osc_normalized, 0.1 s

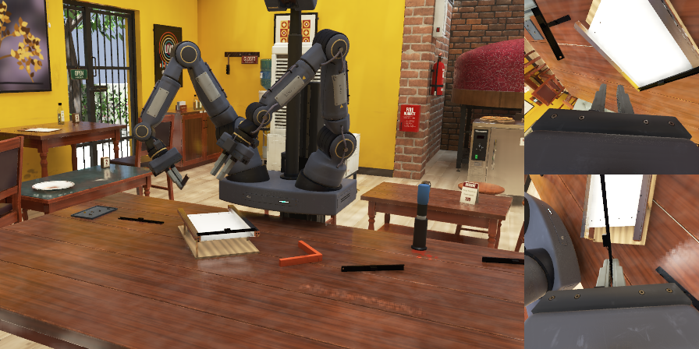R 300 -283 139, -8 62 -78, 76 -46 -45, 4. L 417 -65 218, 36 -45 -82, 21 89 -39, 19. Base. Camera 1742 725 535, -88 -42 -20, -44 90 2

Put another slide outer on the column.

[0.074, 0.120, 0.032, 0.056, 0.037, -0.073, 0.99, -0.041, -0.044, 0.033, -0.066, -0.018, 0.062, 0.66, 0.000, 0.000, 0.000]
